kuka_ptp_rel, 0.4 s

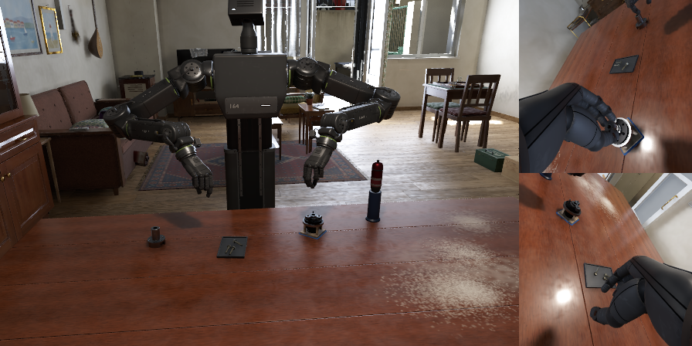R joints 33 59 -51 121 57 -55 8, 443 -170 131, -1 0 -100, 71 71 0, 15, tips 12 20 104, 13 59 105, 6 37 62, -8 34 55, -18 33 50. L joints 49 64 -67 123 59 -51 14, 442 170 146, -1 0 -100, -70 71 1, 11, tips 13 -26 104, 20 -49 105, 5 -51 105, -8 -35 49, -18 -34 44. Torso joints 749. Base. Camera 1564 -75 582, -94 7 -33, 8 100 -1

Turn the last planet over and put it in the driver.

R: PTP_REL {A1 0.21, A2 -0.43, A3 -0.11, A4 0.04, A5 -0.38, A6 -0.49, A7 0.32}
R: GRIP(15.0)
L: PTP_REL {A1 -0.11, A2 0.34, A3 0.01, A4 -0.20, A5 0.43, A6 0.48, A7 -0.49}
L: GRIP(0.0)
SET_base({forward 4.1, left 31.2, turn_left -1.14})
